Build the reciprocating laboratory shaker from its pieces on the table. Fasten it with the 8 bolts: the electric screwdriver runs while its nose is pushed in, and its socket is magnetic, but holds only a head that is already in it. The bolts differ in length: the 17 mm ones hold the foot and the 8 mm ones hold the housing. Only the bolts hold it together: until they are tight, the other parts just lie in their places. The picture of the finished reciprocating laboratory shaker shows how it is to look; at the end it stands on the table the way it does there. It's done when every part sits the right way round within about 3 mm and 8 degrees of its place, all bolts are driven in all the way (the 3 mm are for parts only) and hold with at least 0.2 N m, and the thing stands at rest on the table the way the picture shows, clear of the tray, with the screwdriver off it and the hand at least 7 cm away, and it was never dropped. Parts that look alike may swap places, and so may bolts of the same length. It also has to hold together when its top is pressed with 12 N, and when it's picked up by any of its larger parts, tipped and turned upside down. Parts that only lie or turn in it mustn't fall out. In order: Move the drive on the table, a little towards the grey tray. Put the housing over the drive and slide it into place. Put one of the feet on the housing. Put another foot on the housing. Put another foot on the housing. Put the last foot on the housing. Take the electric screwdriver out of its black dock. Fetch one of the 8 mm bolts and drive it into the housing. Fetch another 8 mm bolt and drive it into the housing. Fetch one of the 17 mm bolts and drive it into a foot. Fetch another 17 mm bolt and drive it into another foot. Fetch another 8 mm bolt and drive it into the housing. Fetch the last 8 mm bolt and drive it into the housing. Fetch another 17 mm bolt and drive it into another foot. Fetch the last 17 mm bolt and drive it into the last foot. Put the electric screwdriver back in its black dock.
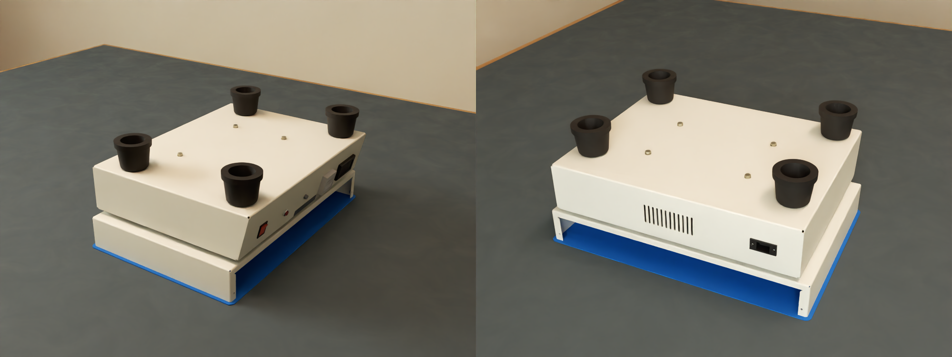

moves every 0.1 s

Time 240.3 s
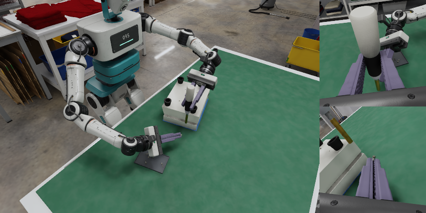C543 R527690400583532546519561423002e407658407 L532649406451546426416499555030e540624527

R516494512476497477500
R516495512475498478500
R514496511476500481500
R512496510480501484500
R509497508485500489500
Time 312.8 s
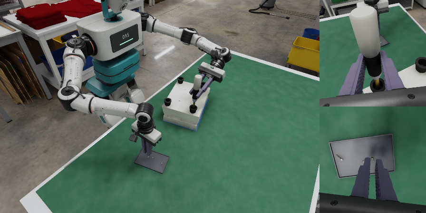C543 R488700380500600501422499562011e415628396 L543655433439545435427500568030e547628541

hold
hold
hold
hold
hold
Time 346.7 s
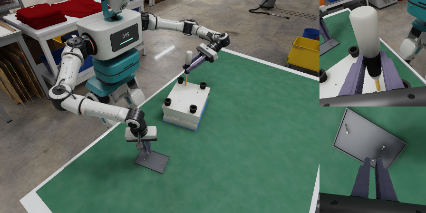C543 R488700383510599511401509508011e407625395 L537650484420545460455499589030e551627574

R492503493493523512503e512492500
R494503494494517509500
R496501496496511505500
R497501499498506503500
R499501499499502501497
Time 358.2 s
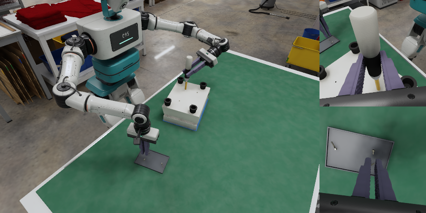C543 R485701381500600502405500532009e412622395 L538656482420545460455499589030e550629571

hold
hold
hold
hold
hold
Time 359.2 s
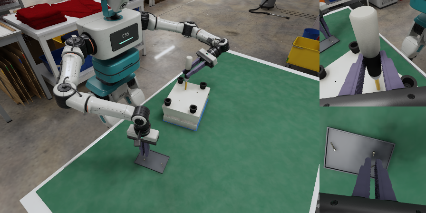C543 R485704380500600502404500528009e412623395 L538657482420545460455500589030e550630572

R500514499500495500500 L500506500
R500514500500496500500
R500511500500497500500
R500507500
R500504501
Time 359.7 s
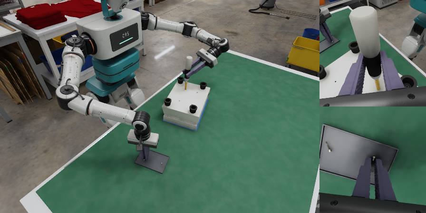C543 R485710380500600502402500522009e413626396 L538657482420545460455500589030e550630572

R500502501
hold
hold
R500501500500500500491
hold
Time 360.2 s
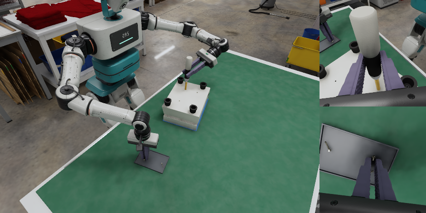C543 R485710381500600502402500522008e413626396 L538657482421545459454500589030e550630572

hold
hold
hold
hold
hold
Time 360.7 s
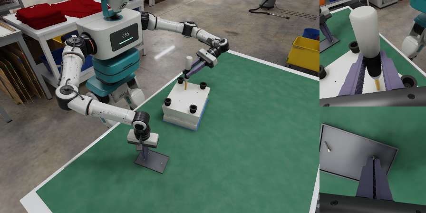C543 R485710381500600502402500522002e413626396 L538657482420545460455500589030e550630572

L500506500
hold
hold
hold
hold
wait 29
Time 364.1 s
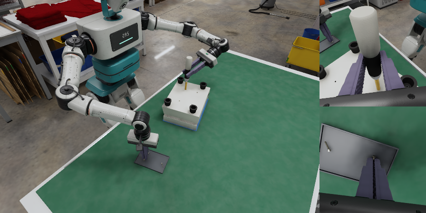C543 R485710381500600502402500522002e413626396 L538657482420545460455500589030e550630572

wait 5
L500505500
R500500500 L500503500
R501496500 L500498500
R501491500 L500493500
R503486501502496498500 L499488497
R506484504503492496500 L498480492500499500500
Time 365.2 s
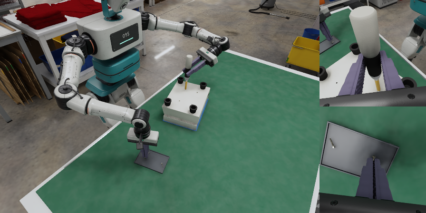C543 R486706381502600504402502518002e412625395 L537653481421546460454499589030e551629571

R509484507504486493500 L495478482500497500500
R513486510506480489500 L492481472500495500500
R517488512506476485500 L490484463499493500500
R519490514506474483500 L489487455499491500500
R520491515504474482500 L490490451500490500500
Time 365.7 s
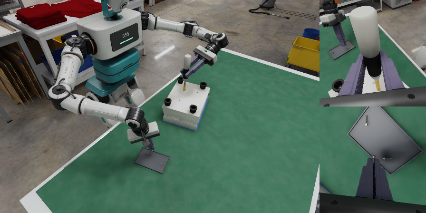C543 R494699388522596519406526477002e407625395 L532645462426546450444499583030e551626564

R521492515502474480500 L492491450500490500500
R520492515500474478500 L495492450499490500500e498493473
R520492514499475477500 L496494449499490500500
R520492514497477477500 L498496448499489500500
R520493514495478476500 L500499448500489500500
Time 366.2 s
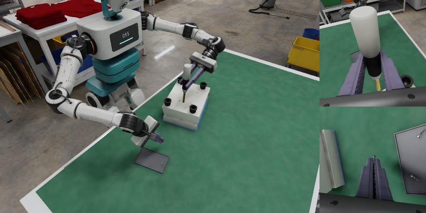C543 R506694396548581533445558439002e402631396 L530642433437546438430499571030e549623547

R521493514493479475500 L502502449500489500500
R522493513491480474500 L503506450499489500500
R522493512489482474500 L504511455499490500500
R522493511488484474500 L504513463499491499500
R524493511486486473500 L503512474500493499500
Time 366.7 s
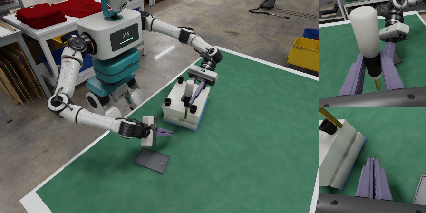C543 R518690403570559541501556417002e400640399 L531647409448546428418500558030e542623530

R525494509484488473500 L503509483500495500500
R525495508482490474500 L502506492
R526495507480492475500
R524496505480494477500 L501499500
R521497502482496480500
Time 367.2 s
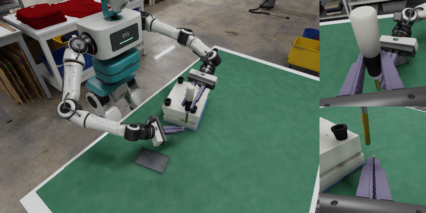C543 R532687406586535537533516407002e403653405 L532649406451546426417499555030e540624527

R516498501487497485500 L500499500
R511499502491498491500
R506499502495500495500
R502499500498500498500
hold
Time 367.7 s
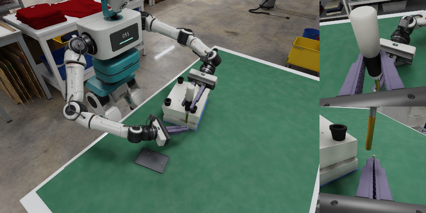C543 R536686407589528535536500407002e406659409 L532649406451546426417500555030e540624526

hold
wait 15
R500500501500500500509
R499500502
R498499503
R497497503
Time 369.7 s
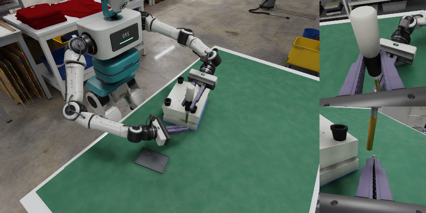C543 R536687407589528535536500407002e405659409 L532649406451546426417499555030e540624527

R497496505
R497495505
R497494504500500499509
R498493503500500498500
R499493502501500497500
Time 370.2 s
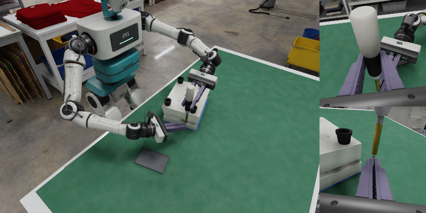C543 R535684410590527535536500407002e402658408 L532649406451546426417499555030e540624527

R500494501503500494500
R501495501504500491500
R502495501504500490500
R501495500503500491500
R500494500502500494500
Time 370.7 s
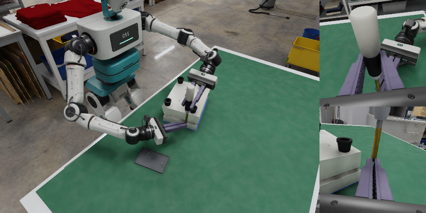C543 R535681410592512536536500407003e403665414 L532649406451546426417499555030e540623526

R500494500501500496500
R500494500501500497500
R500494501
R501495501502500495500
R501496501503500492500
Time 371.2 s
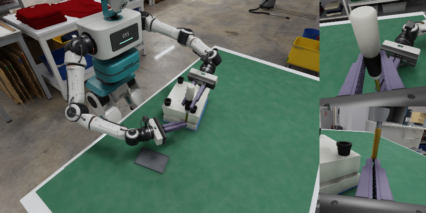C543 R535680410593508536536500407003e404667416 L532648406450545426417499555030e540623527

R500500501502500493500
R500503501501500497500
R500503501
hold
hold
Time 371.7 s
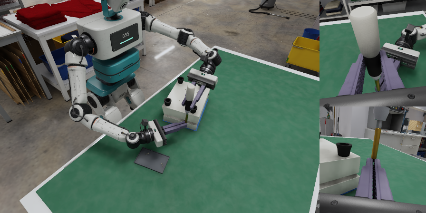C543 R535681410593500536536500407002e406670419 L532648406451546426417499555030e540623527

hold
R500500500
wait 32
R499500500500500500514
hold
hold
R500499500
hold
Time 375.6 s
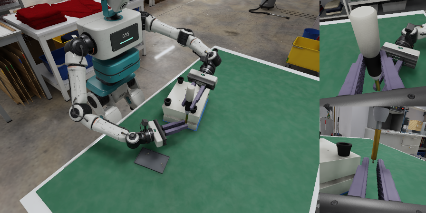C543 R535681410593500536536500407016e406670419 L532649406451546426417499555030e540624526

hold
R498501500 L500497500
R496502499 L500494500
R492503497499498500500 L499491502
R486506495498496502500 L499488507
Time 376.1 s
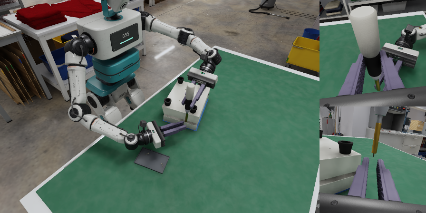C543 R533682409593500537537500407016e405670419 L532647406451546426417499555030e541623527

R479509493496493506497 L500487516
R473513493492488511509 L499485526500502500500
R468515491490485515500 L499486535500503500500
R464516488488484520500 L500488542499504501500
R463516487486485525500 L502491546499504501500e514499542
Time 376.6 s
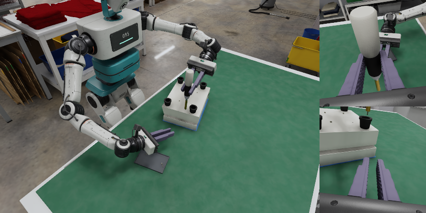C543 R516690403576533556559498420015e402658408 L532640424448545427419500558030e548622543

R464514485485488528497 L505494546
R466512484485493529500 L509499543
R468511484484497529500 L514508538501500500500
R470510484484501529500 L517516532501499500500
R473508483483505528497 L518521524500498501500
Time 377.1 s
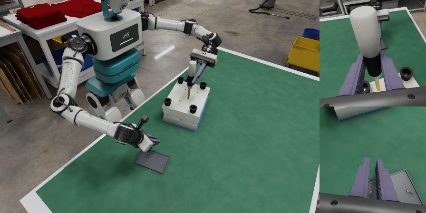C543 R497697395540581543562510423009e403641399 L539644445449546427418500557030e552623564

R475507482482507527500 L516520517500497501500
R477507483481510525500 L511515510500497500500
R480507485481511522500 L506509505
R484506488483511519500
R488505491486510515500 L501500501
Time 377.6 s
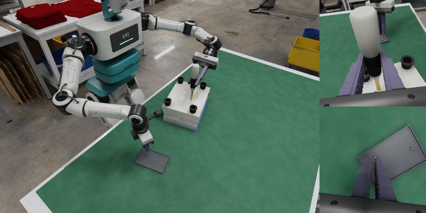C543 R486701386505600507542504409009e408633397 L543650449451546426416499555030e551627570

R492503494490507510500
R495501496494504505500
hold
hold
hold
hold
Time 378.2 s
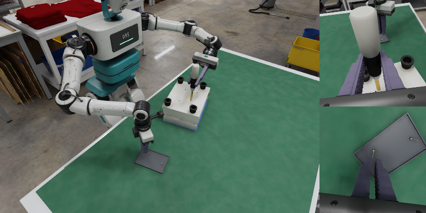C543 R485701384499600499537499407009e411632397 L543650449451546426416500555030e551627570

hold
hold
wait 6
L500500500
L500502499
L501504498
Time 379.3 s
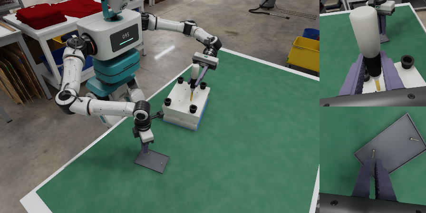C543 R485701385499600499537500407009e411632397 L543650449451546426416500555030e551627569

L501506497
L502507496
L502506497
L500504499
L500502500
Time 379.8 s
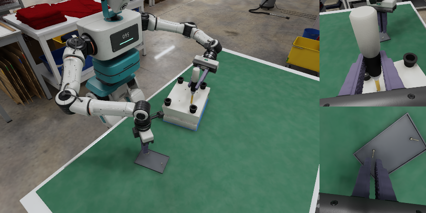C543 R485701385499600499537500407009e411632397 L544654447451546426416499555030e551629568

L500501500
hold
R500501500
hold
hold
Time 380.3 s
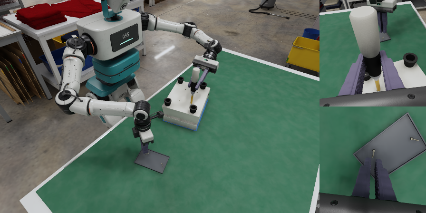C543 R484701385499600499537500407009e411633397 L544654447451546426416500555030e551629568

hold
hold
hold
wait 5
L501500500
L501499499
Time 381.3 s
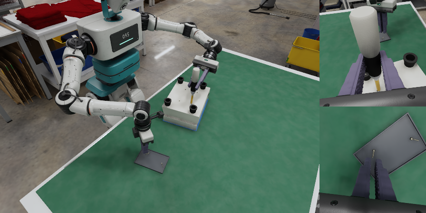C543 R484701385499600499537500407009e411633397 L544654447451545426416499555030e551629568

L502498498
L502499498
L501500499
hold
L500500500
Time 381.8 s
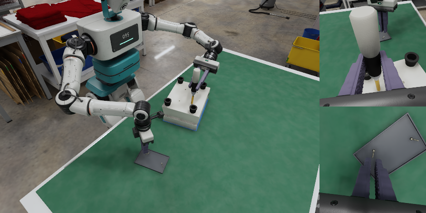C543 R485701385499600499537500407009e411633397 L544655447451546426416499555030e551629567

L500500500
L500501500
L500502500
hold
hold
R500500500
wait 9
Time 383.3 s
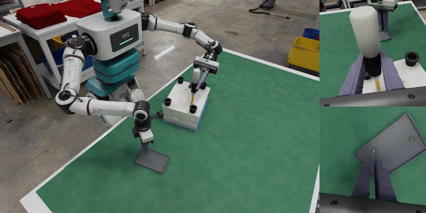C543 R484701385499600499537500407009e411633397 L544655447451545426416500555030e551630567

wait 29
L500502500
hold
L500504500
L500505500
L500505500
L500505500
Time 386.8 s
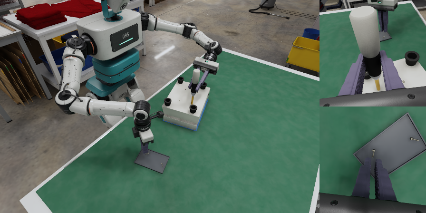C543 R484701385499600499537500407009e411633397 L544656447451545425416500555030e551630567

L500505500
L500505500
hold
hold
hold
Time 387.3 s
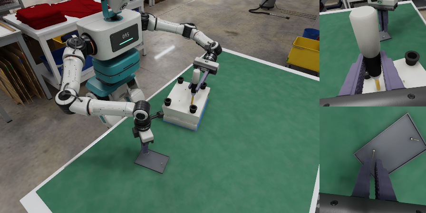C543 R484701385499600499537500407009e411633397 L544656447451545425416500555030e550630567

hold
hold
hold
hold
hold
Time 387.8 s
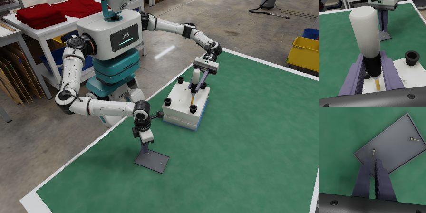C543 R484701385499600499537500407009e411633397 L544656447451545425416500555030e550630567

hold
hold
hold
hold
R500502500 L500505500
